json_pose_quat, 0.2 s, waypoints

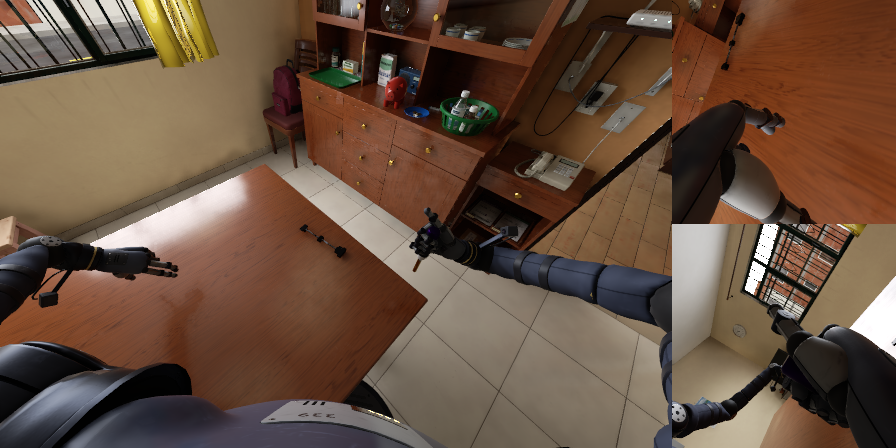R 444 -124 271, -65 70 28, 75 65 12, 0, tips 68 94 79, 21 33 75, 6 29 63, -11 26 57, -27 35 68. L 350 610 75, 21 9 -97, -32 95 2, 96, tips 15 12 123, 24 -106 124, 6 -106 125, -10 -40 66, -22 -39 59. Base. Head 9 50. Camera 127 13 693, 63 10 -77, 16 -99 0
{"right": {"position": [0.444, -0.124, 0.271], "rotation": [0.711, -0.203, -0.564, -0.367], "gripper": 0.000, "thumb": [0.068, 0.094, 0.079], "index": [0.021, 0.033, 0.075], "middle": [0.006, 0.029, 0.063], "ring": [-0.011, 0.026, 0.057], "little": [-0.027, 0.035, 0.068]}, "left": {"position": [0.350, 0.610, 0.075], "rotation": [0.110, -0.160, 0.981, 0.028], "gripper": 0.096, "thumb": [0.015, 0.012, 0.123], "index": [0.024, -0.106, 0.124], "middle": [0.006, -0.106, 0.125], "ring": [-0.010, -0.040, 0.066], "little": [-0.022, -0.039, 0.059]}, "base": [0.000, 0.000, 0.000], "head": [0.163, 0.873]}

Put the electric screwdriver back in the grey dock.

{"right": {"position": [0.433, -0.155, 0.271], "rotation": [0.705, -0.209, -0.567, -0.371], "thumb": [0.064, 0.095, 0.079], "index": [0.021, 0.033, 0.070], "middle": [0.005, 0.031, 0.059], "ring": [-0.011, 0.029, 0.054], "little": [-0.027, 0.036, 0.066]}, "left": {"position": [0.386, 0.584, 0.071], "rotation": [0.102, -0.151, 0.983, 0.026], "ring": [-0.010, -0.040, 0.065], "little": [-0.021, -0.039, 0.059]}, "base": [0.014, 0.001, 0.207], "head": [0.161, 0.873]}
